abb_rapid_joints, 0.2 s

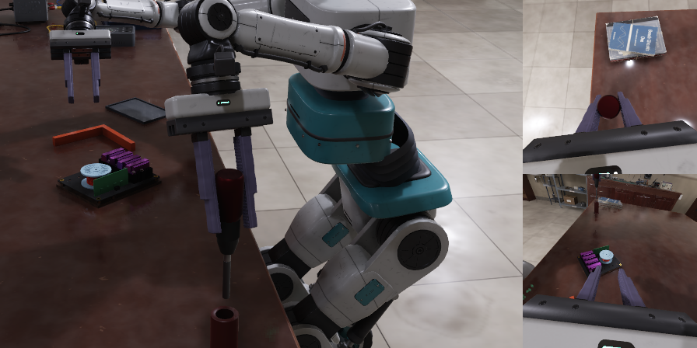R joints 73 33 -60 66 -60 75 -64, 581 -61 140, 0 85 -53, 100 0 0, 40. L joints 139 66 -128 56 -105 103 -102, 406 715 238, -7 41 -91, 99 17 0, 37. Torso joints 222. Base. Camera 589 1675 758, -20 -88 -42, -98 21 4
T_ROB_R: MoveAbsJ [73.1,33.3,-59.6,66.3,-59.9,75.0,-64.3], vmax, fine, tool0;
T_ROB_R: g_MoveTo 40.0;
T_ROB_L: MoveAbsJ [138.8,65.8,-127.9,56.1,-104.5,103.0,-101.6], vmax, fine, tool0;
T_ROB_L: g_MoveTo 37.2;
Set_torso [221.5];
Set_base [0.0,0.0,0.0];

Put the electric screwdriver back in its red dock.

T_ROB_R: MoveAbsJ [73.1,33.4,-59.6,66.4,-59.8,75.0,-64.5], vmax, fine, tool0;
T_ROB_L: MoveAbsJ [138.0,66.8,-128.1,57.5,-105.3,101.9,-100.0], vmax, fine, tool0;
T_ROB_L: g_MoveTo 25.5;
